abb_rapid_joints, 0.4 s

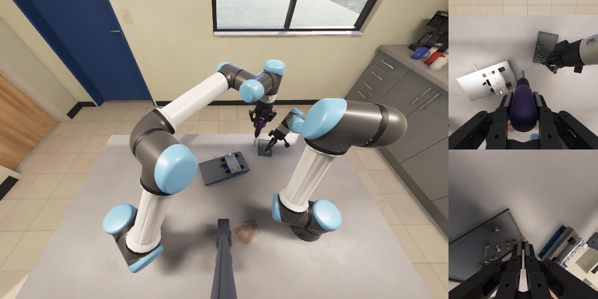R joints -14 18 116 108 67 -76, 514 -296 818, -28 48 -83, -75 42 50, 3. L joints 45 35 48 84 90 45, 486 -195 1075, 0 0 -100, 0 -100 0, 34. Camera -86 -1 1616, 60 -1 -80, -1 -100 0
T_ROB_R: MoveAbsJ [-14.1,17.5,115.8,108.3,66.7,-75.6], vmax, fine, tool0;
T_ROB_R: g_MoveTo 2.9;
T_ROB_L: MoveAbsJ [45.0,35.3,48.2,83.8,90.0,45.1], vmax, fine, tool0;
T_ROB_L: g_MoveTo 33.9;

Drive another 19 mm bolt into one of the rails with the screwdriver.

T_ROB_R: MoveAbsJ [-16.8,22.3,110.2,94.8,60.2,-53.6], vmax, fine, tool0;
T_ROB_R: g_MoveTo 0.0;
T_ROB_L: MoveAbsJ [45.5,38.0,43.8,82.5,89.9,45.5], vmax, fine, tool0;
T_ROB_L: g_MoveTo 24.6;
